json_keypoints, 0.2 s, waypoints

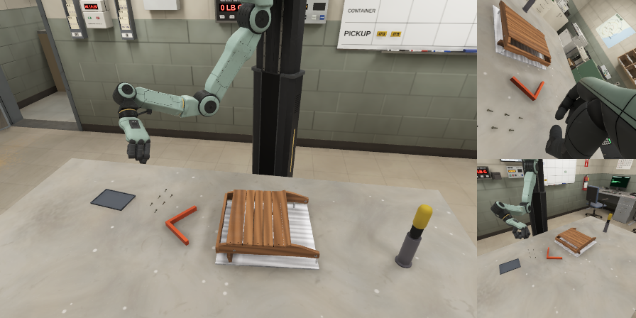R 694 -62 189, 29 3 -96, 19 98 8, 4, tips 22 40 129, 24 73 131, 8 53 89, -13 48 79. Base. Camera 1147 823 768, -64 -56 -53, -65 76 -1
{"arm": {"points": [658.9, -64.8, 304.0, 691.6, -73.2, 188.2, 696.0, -49.9, 190.2], "thumb": [22.0, 39.9, 128.6], "index": [23.9, 73.1, 130.8], "middle": [8.3, 52.5, 89.3], "ring": [-13.3, 48.5, 79.4]}, "base": [0.0, 0.0, 0.000]}

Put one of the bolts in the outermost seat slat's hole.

{"arm": {"points": [659.0, -64.9, 281.9, 691.6, -73.4, 166.1, 696.1, -49.8, 168.1], "thumb": [22.6, 39.5, 128.6], "index": [23.9, 73.0, 130.8], "middle": [8.3, 52.6, 89.5], "ring": [-13.3, 48.4, 79.0]}}
